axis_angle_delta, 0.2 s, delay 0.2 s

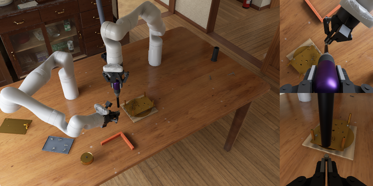R 432 -196 86, -30 82 -49, 94 34 0, 3. L 423 -174 295, 0 0 -100, -59 -81 0, 33. Camera 1343 -610 1194, -61 39 -69, 53 85 0

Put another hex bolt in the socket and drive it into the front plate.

right position: 0.0 0.0 0.0; gripper: 0.0
left position: 0.0 0.0 -0.9; rotation: -0.76 -0.16 0.63 0.2; gripper: 0.0
